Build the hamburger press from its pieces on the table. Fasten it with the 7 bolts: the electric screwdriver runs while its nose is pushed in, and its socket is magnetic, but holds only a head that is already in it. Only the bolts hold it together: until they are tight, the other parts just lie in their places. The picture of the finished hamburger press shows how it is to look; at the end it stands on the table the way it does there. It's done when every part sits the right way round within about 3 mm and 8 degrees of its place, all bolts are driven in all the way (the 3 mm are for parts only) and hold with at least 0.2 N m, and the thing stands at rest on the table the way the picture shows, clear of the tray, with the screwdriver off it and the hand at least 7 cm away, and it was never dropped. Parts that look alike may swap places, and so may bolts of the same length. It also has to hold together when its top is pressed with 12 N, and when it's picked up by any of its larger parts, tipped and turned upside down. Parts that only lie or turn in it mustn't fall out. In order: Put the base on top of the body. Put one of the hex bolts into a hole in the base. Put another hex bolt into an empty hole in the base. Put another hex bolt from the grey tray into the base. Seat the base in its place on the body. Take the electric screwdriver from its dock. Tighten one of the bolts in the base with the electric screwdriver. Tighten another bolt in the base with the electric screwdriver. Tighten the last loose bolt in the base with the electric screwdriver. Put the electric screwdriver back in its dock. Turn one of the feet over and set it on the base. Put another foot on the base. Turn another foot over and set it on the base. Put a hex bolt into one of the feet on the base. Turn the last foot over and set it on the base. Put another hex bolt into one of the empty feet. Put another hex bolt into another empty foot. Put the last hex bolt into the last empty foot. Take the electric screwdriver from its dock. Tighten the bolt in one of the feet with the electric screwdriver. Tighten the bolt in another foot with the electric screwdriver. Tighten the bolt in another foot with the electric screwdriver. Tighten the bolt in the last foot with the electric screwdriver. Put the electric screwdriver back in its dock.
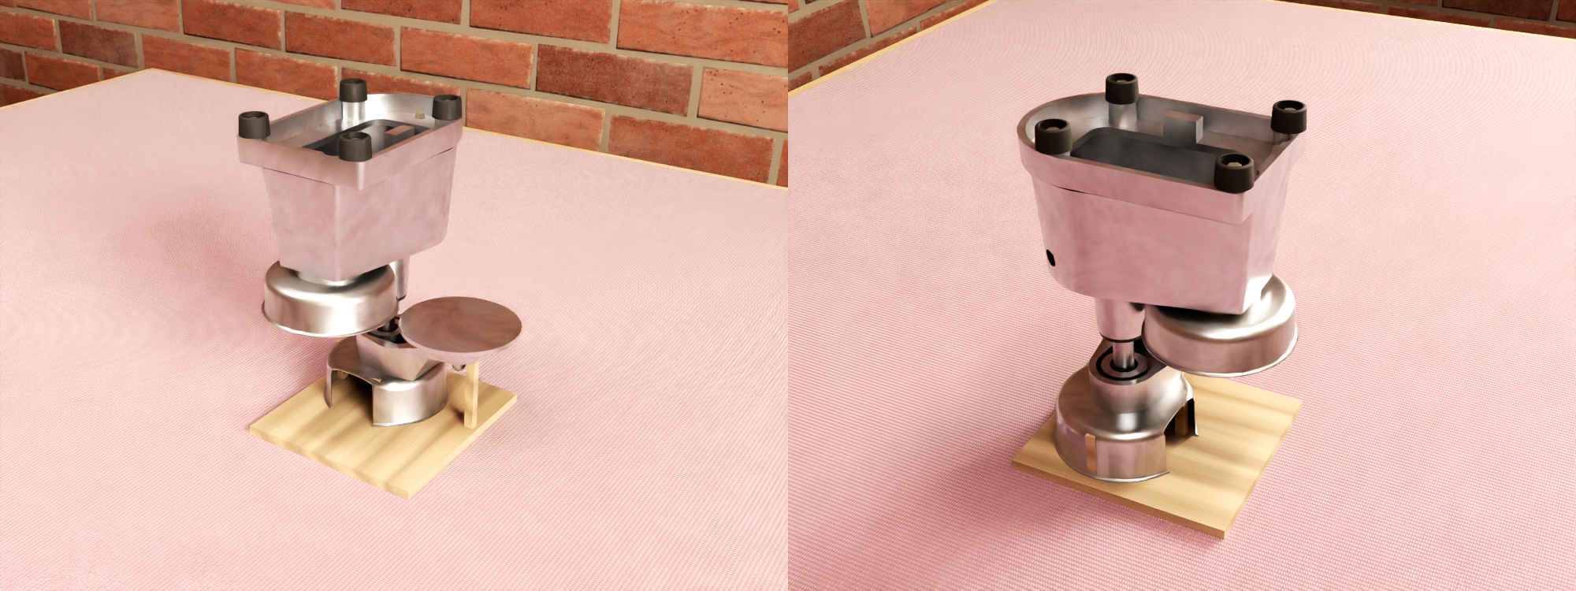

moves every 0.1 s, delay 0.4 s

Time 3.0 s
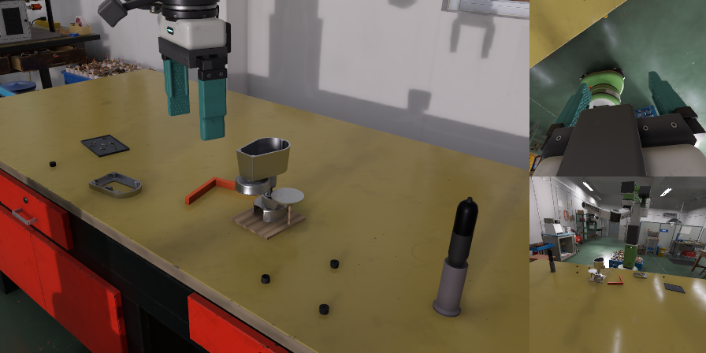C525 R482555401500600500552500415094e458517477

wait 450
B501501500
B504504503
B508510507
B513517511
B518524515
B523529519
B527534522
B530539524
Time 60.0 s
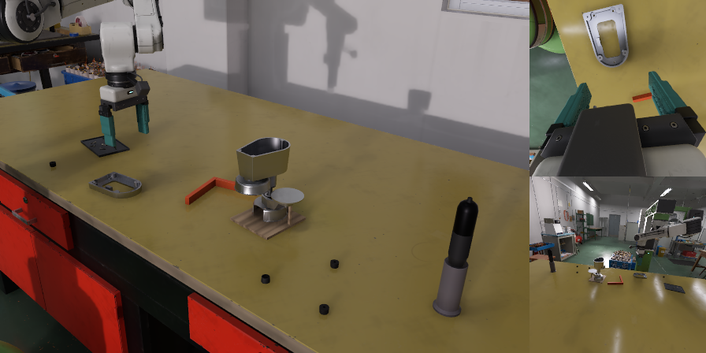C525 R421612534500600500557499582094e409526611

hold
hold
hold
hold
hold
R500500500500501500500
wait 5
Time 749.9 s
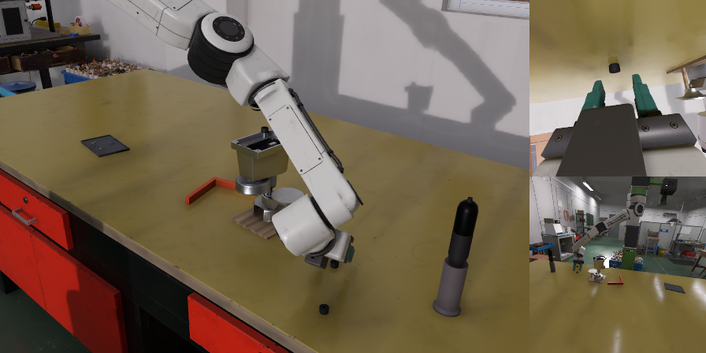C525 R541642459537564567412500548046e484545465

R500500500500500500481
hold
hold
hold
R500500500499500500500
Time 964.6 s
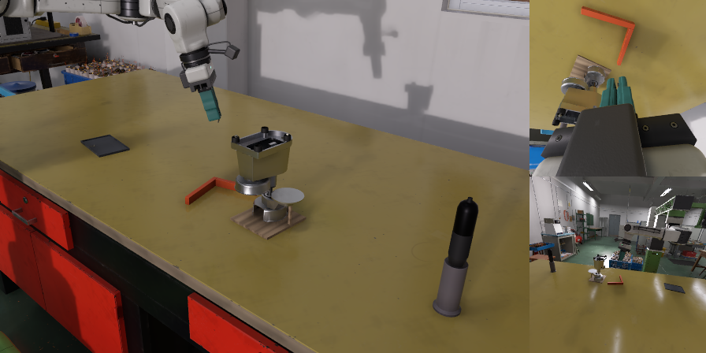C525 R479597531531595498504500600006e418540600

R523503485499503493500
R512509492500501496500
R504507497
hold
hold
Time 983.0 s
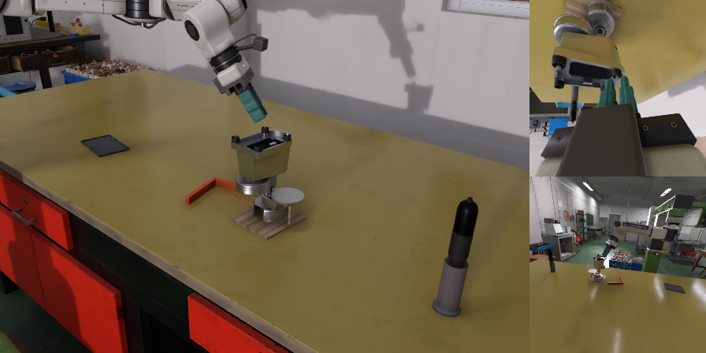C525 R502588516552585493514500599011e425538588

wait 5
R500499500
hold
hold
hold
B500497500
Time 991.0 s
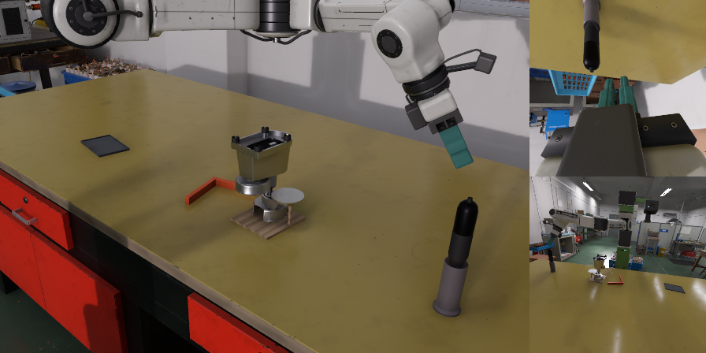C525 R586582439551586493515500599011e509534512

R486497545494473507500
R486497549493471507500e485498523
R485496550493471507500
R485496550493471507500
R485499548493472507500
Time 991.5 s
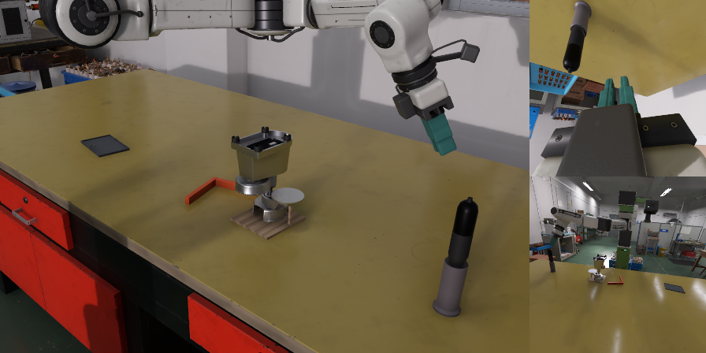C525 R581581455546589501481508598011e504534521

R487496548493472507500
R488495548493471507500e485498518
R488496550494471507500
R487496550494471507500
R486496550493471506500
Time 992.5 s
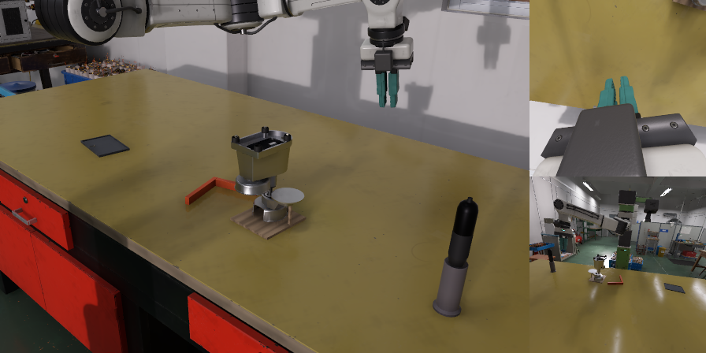C525 R567578508514599509404511527011e487536542

R473506543496469503500e472503518
R470506542497470502500e467495520
R468506540498470501500
R467508538499470501500e466504516
R465510536499471501500
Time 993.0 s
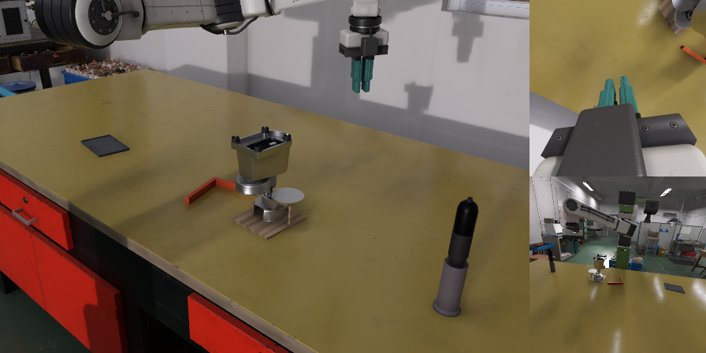C525 R555579533502600502404503471011e474538552

R463510536500471501500
R462513536500470500500e462510512
R462513536500470500500
R461512536500471500500
R460512535500471500500
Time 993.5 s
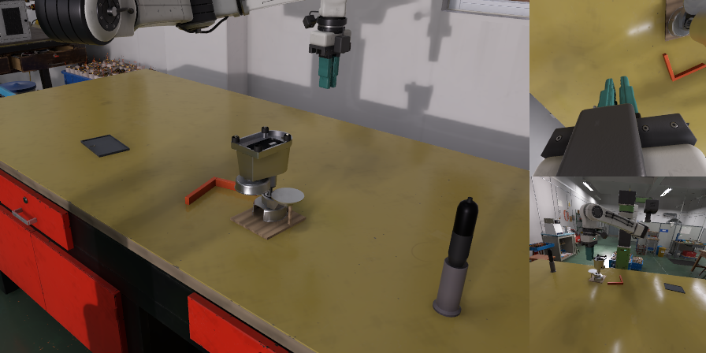C525 R538583554500600500434500425011e455540561

R458512535500471500500e462509504
R458511535500471501500
R459511535500471501500
R459512533500471500500
R457512533500471500500e467507498
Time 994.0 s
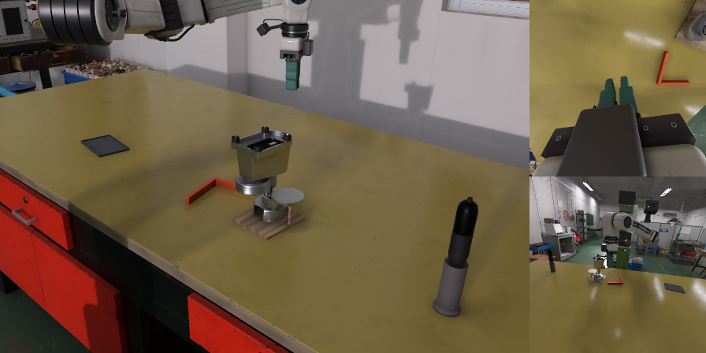C525 R517590573500600500483500401011e434546564

R457512534500470500500
R457512535501470500500
R457513533502471501500
R455513530503471501500e473505494
R454513527505470501500
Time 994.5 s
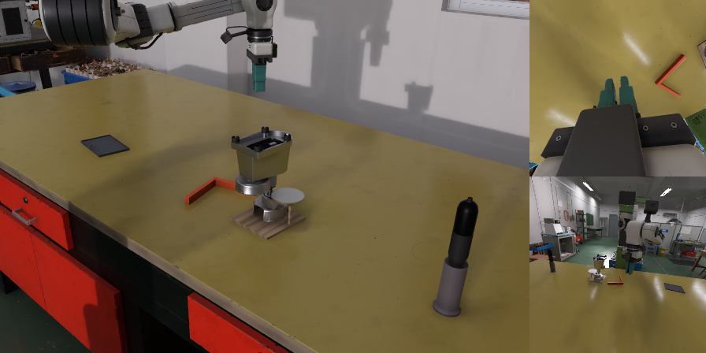C525 R495597592500600500536500407011e417550564

R452513525506470501500
R451513522507471502500
R449513519509471503500e470505489
R448514515511471504500
R446515511512472505500
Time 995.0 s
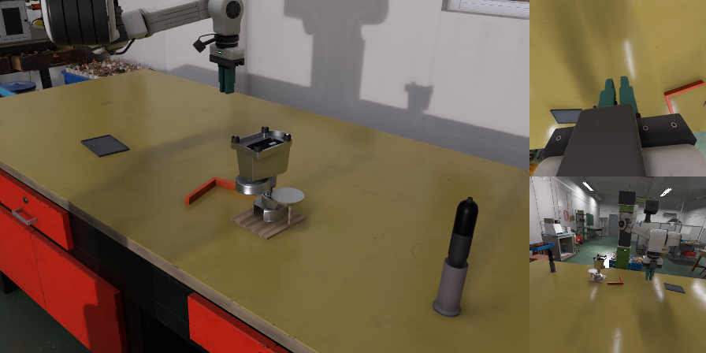C525 R471604608498600505580505440011e402555560

R446515508513472506500
R446514505514472506500
R447514502514473506500e475507484
R447514501514473507500
R448514502514473507500
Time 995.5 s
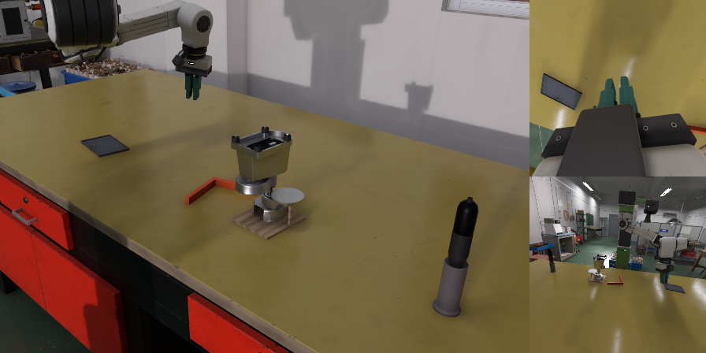C525 R444611617486597519598516491011e386559553

R448514501514472507500
R448513501514472507500
R448514500514473507500e492509489
R448514499514473507500
R448514500514473507500
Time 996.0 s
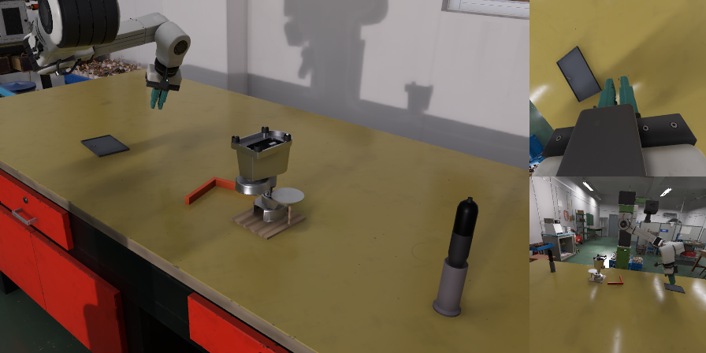C525 R415619619462587530587522544011e375565544

R448514501514473507500
R451513501513474506500e503508498
R457512501512477506500
R468511501509483505500
R480512500506489503500
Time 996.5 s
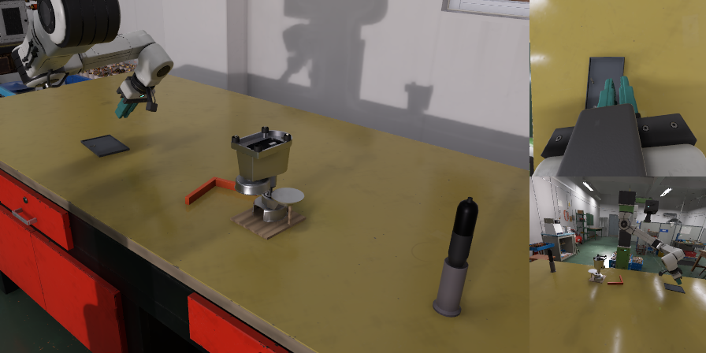C525 R387627619437573526551514585011e373571539

R489509500503494501500
hold
hold
hold
hold
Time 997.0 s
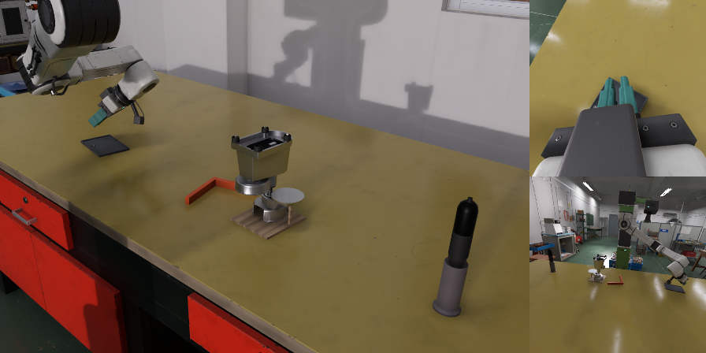C525 R370633620425565514520501598011e376574540

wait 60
R500500499
R502503493
R505506485
R506508479
R505508478e491507487
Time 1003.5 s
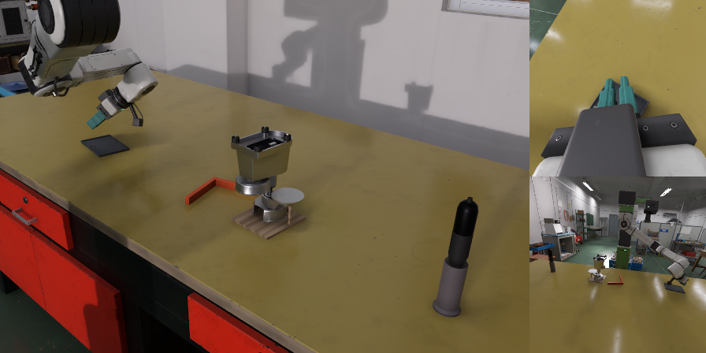C525 R369634620425565514519501598011e376574540

R505509479
R504511480
R503511485
R501510492
R500507497
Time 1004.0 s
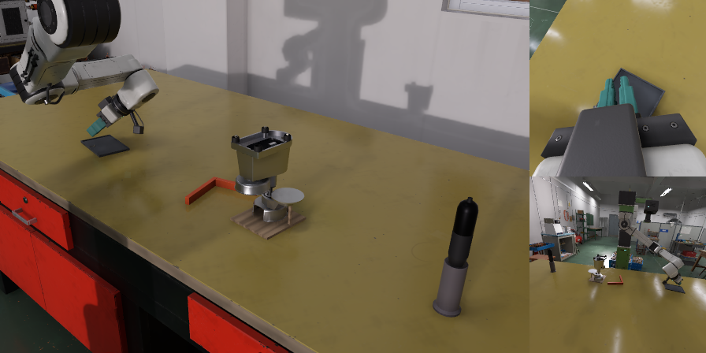C525 R372638610425565514519500598011e372578534

hold
R500500500501500500500
hold
hold
hold
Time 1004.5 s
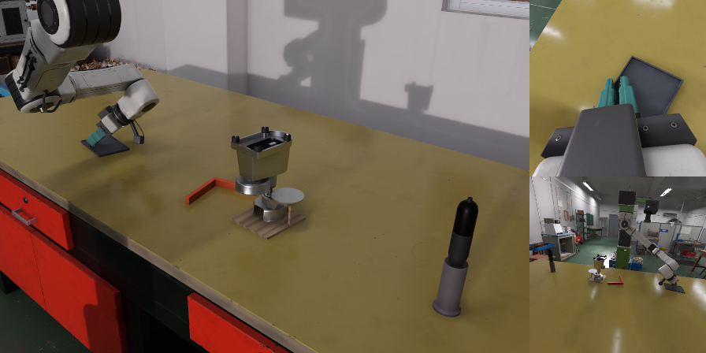C525 R373642606425565514519501598011e371581531

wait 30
R500501501
R499502501
R499502501
R498502500
R499502500
hold
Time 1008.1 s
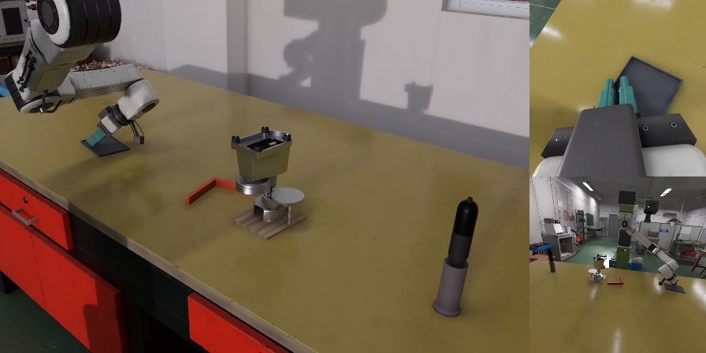C525 R372643606425564515519500598011e372581531

hold
R501500500500500500489
hold
R500500500
hold
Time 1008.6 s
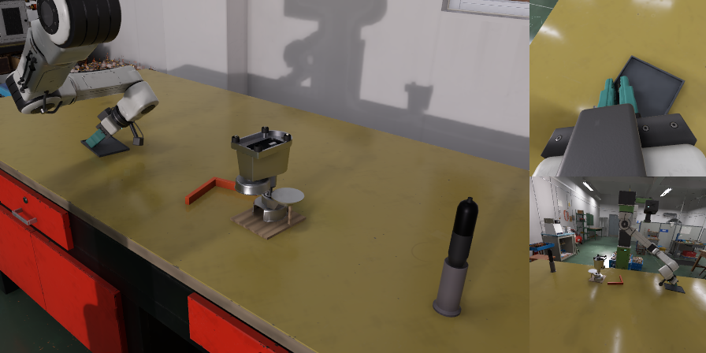C525 R372644606425564515519500598011e372581530

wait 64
R500498500
R501489499500501500500
R505480496499503499500e489490498
R513476486497510496500
R522476477496517493500
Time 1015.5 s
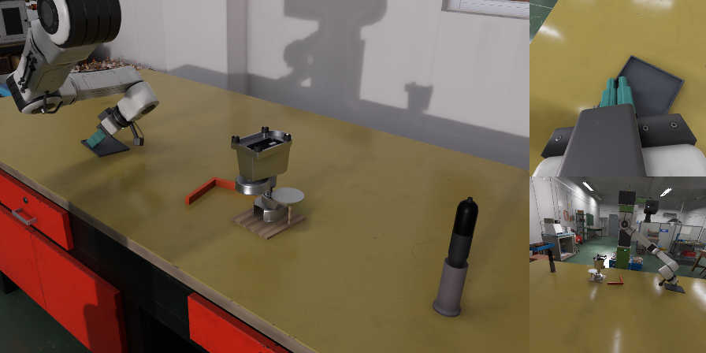C525 R372644606425564515519500598006e372581530

R527476470495521492500e470491473
R529477469495522491500
R529477469494522491500
R530477469493523491500e478486478
R530477470493523491500
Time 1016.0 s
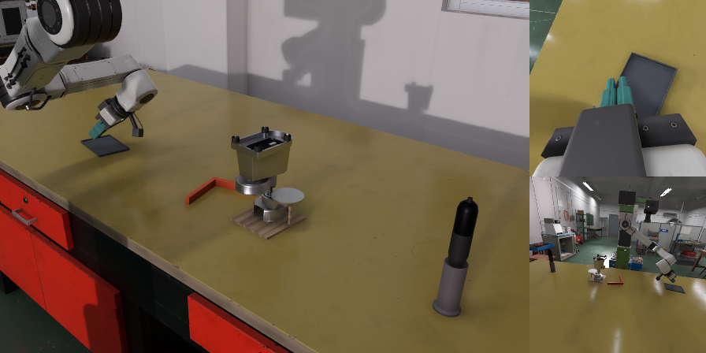C525 R379633599433570525537502593006e361577522

R529477471492523492500
R530476473491523493500
R531476474491523493500e489483495
R532477474491523494500
R532477473490523495500
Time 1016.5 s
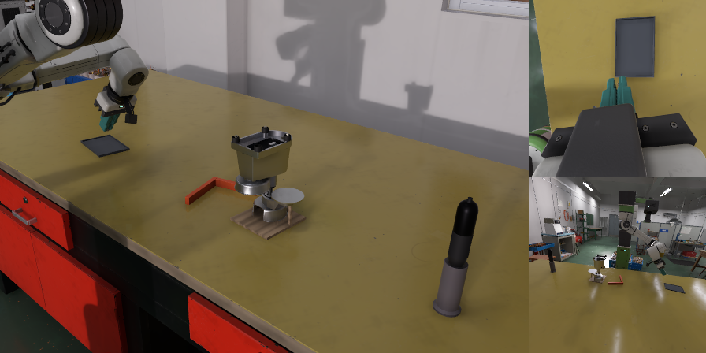C525 R394621583459583539571502570006e349570511

R533477473489523496500
R533477474489523497500e501484515
R533477475489523498500e503479522
R533477474489523499500e504467528
R534477474489523499500e509468532
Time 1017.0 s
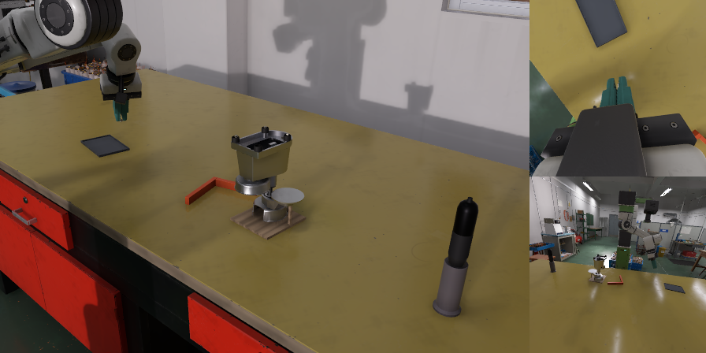C525 R411609568484592536594503534006e346562512

R534476473489523500500e515471534
R535477473489523501500e520466538
R535477472489523502500
R536480472489524503500e534479541
R538483471489524503500e543498542
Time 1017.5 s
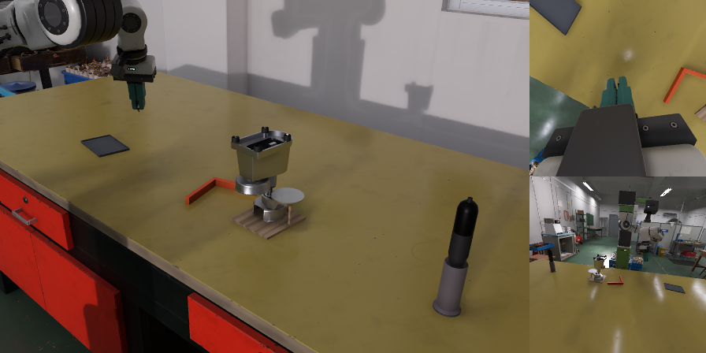C525 R428597554498598521600504492006e350548526

R539486471489524504500e554516544
R540489470489524505500
R540491469490523506500
R540495467492523507500
R540501467493523507500
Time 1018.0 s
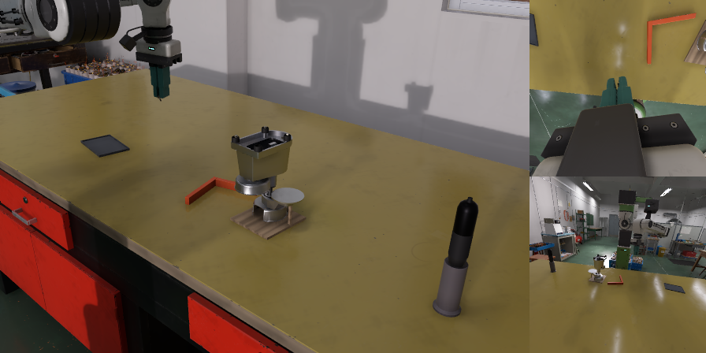C525 R446586539497600502587503450006e370542548

R540504467493523508500
R540505467494523509500e582490514
R540506466495523509500e584470507
R540505465497523509500e586457498
R540505464497523510500e588462488
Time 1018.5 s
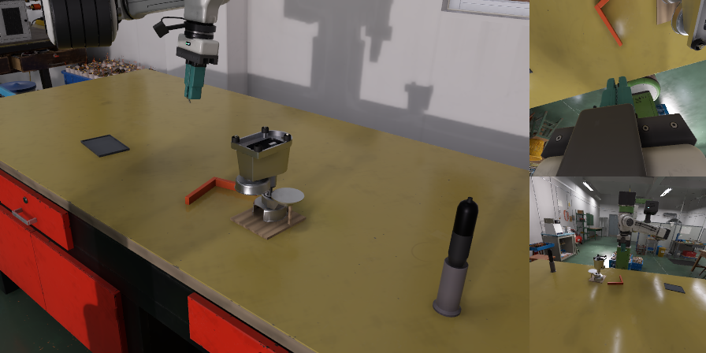C525 R467583522483598490558502418006e409542564

R540505464497522510500e585479478
R539508465497522510500e580490471
R536505466498521509500e573491465
R532506469499519508500e562488464
R521514480499513505500e540493472
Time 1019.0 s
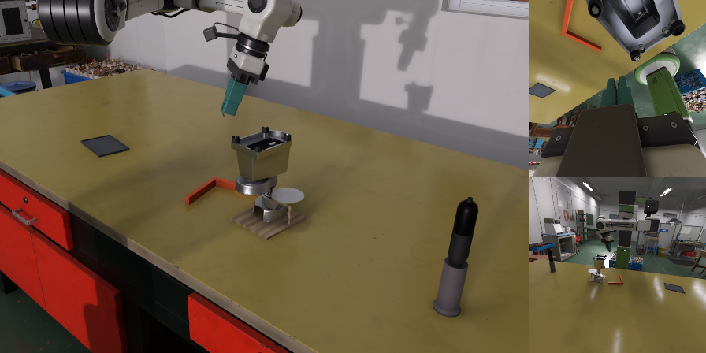C525 R488586503461592495518503402006e456526561

R511515491499507502500
R503510498
hold
hold
hold
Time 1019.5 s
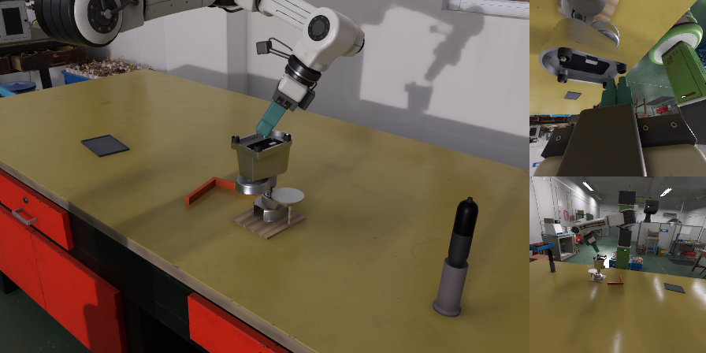C525 R504592489448585507486500401006e483523546

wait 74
R499500499
R497501497
R497503496
R498505497
R500505498
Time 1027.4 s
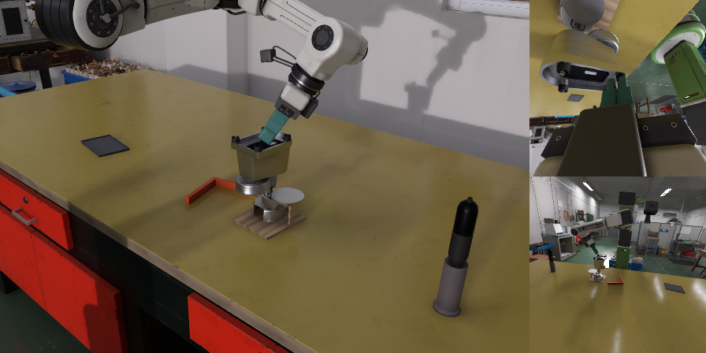C525 R504593489448585508485500401006e483524545

R500504500
hold
R500502500
R500502500
R500502500
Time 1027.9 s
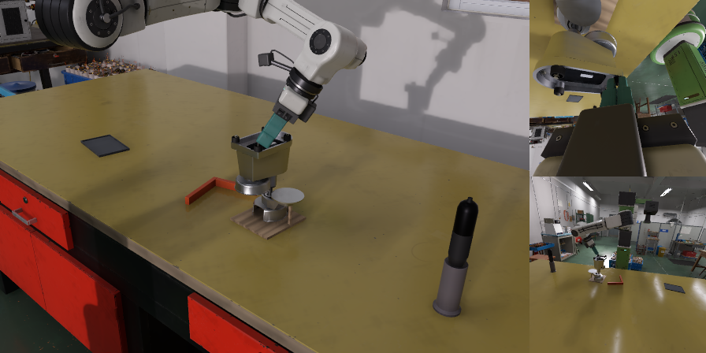C525 R504595487448585508485500401006e483525545

R500502500
R500501500
hold
R500500500
hold
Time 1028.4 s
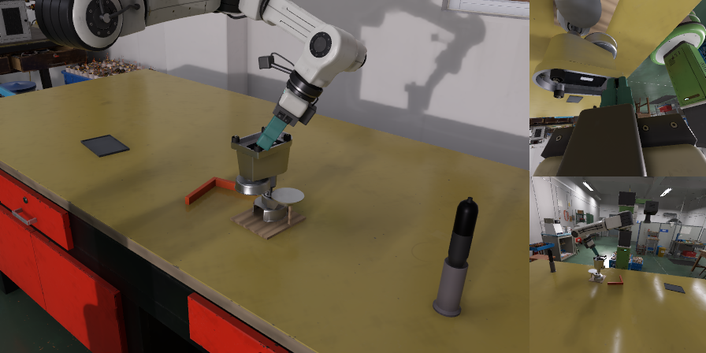C525 R504596487448585508485500401006e483526545

hold
hold
hold
hold
hold
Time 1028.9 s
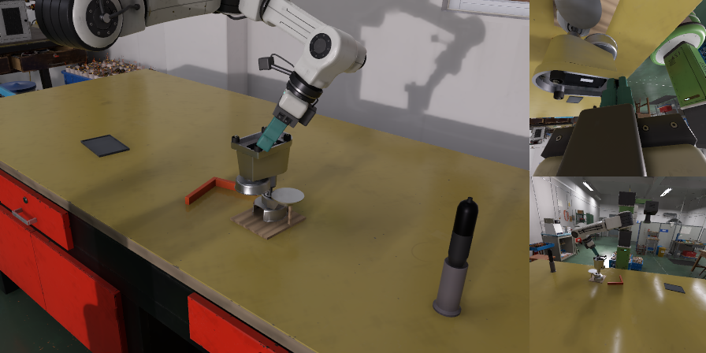C525 R504597487448585508485500401006e483526545

hold
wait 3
R499500500
R498500499
hold
R499500499
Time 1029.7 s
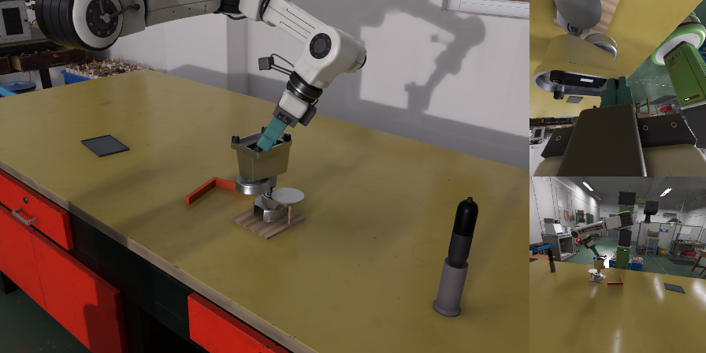C525 R504597487448585508485500401006e483526545

R499500499500500500514
R499500499500500500505
hold
R500500500
hold
hold
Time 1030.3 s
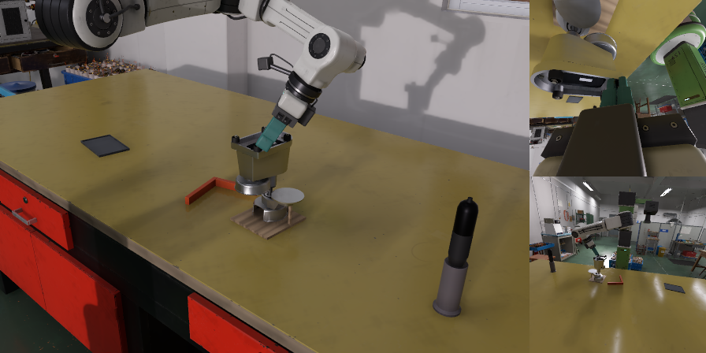C525 R503597487448585508485500401006e483526545

hold
hold
hold
hold
hold
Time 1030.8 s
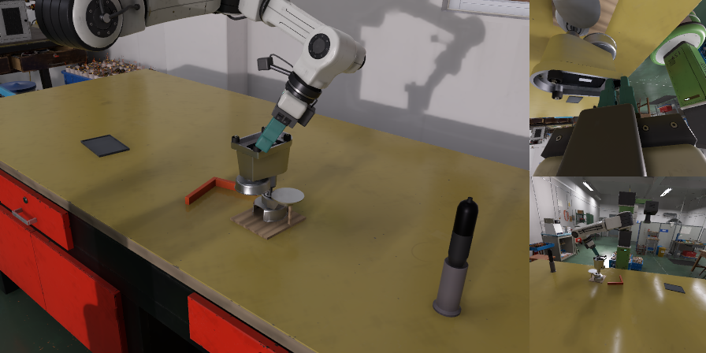C525 R503597487448585508485500401011e483526545

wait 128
R500497500
R500488500
R504481497500501499540
R517483488499502497540e511488490
R531489479498503495540
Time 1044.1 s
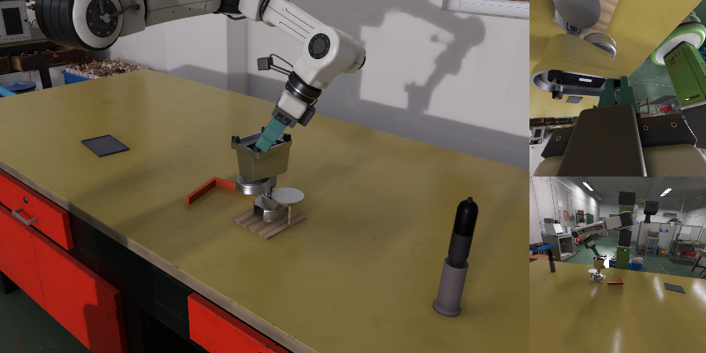C525 R503597487448585508485500401011e483526545

R539494472498505493540
R542497470498505492536e527499472
R543497470498505492500
R543497471497505492500
R543496470497505492500e523498470
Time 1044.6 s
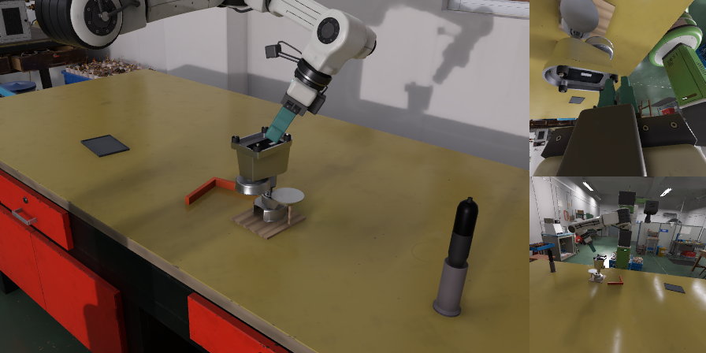C525 R512590481453588508482499402021e490522538

R543497470498505492500
R543497469498505491500
R543497470497505491500e518500467
R544495471497505491500
R544495472497505492500
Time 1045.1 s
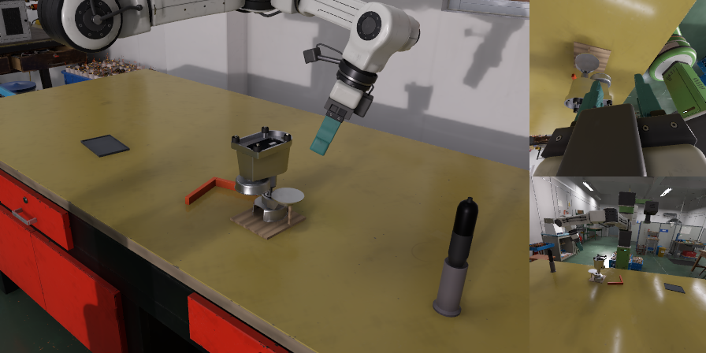C525 R535588465467594507472498404052e503522522

R543496472497505492500e514499465
R542497472498505491500
R542497471498505491500
R542497469497505492500
R542497470497505492500e509502456
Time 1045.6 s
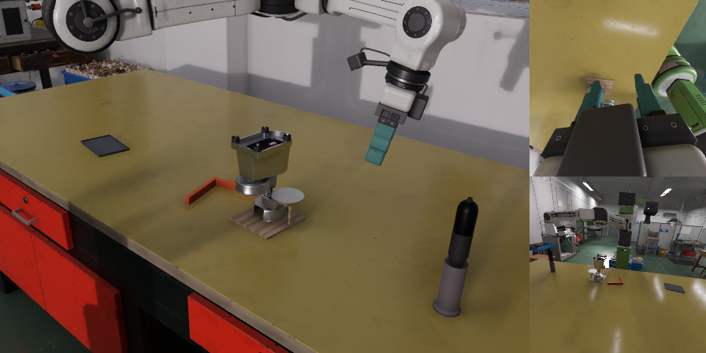C525 R558586449481598505463497407052e512522503

R539497473498504492500
R528503481499503494500
R516510489499502496500
R508506496
hold
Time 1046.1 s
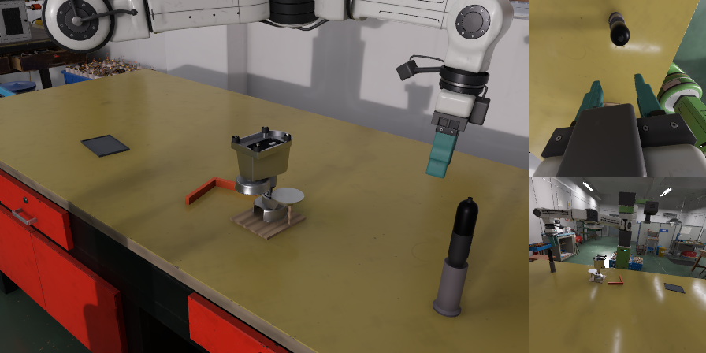C525 R580584434495600501455499411052e517523481

hold
hold
hold
hold
hold
